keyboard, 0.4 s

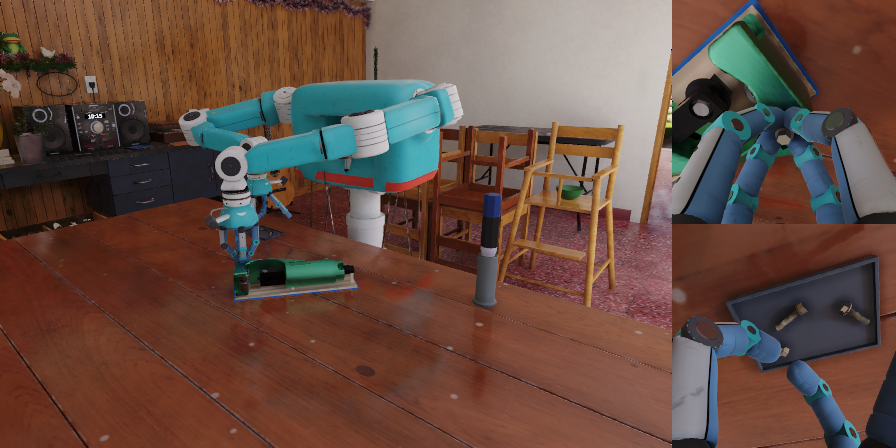R -245 409 1378, 0 100 0, -25 0 -97, 11, tips 0 -12 111, 96 0 109, 0 12 111, -95 0 110. L -222 382 979, 0 100 0, -94 0 -33, 2, tips 0 8 123, 7 0 123, 0 -7 123, -8 0 123. Base. Camera 1216, -1 30 95, 100 2 0

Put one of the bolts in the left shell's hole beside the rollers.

L> d1 f2 x2
